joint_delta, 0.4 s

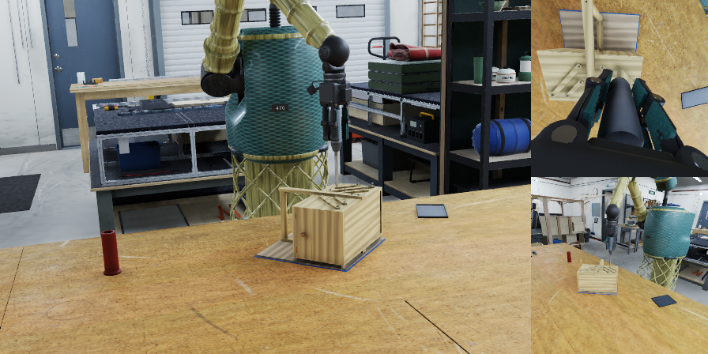R joints 143 -9 33 96 -17 -48 -1, 691 135 323, 0 0 -100, -70 72 0, 32. Torso joints 673. Base. Camera 2517 -99 626, -97 1 -22, 3 100 -5

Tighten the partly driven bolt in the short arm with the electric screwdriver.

R499500500500500500500491
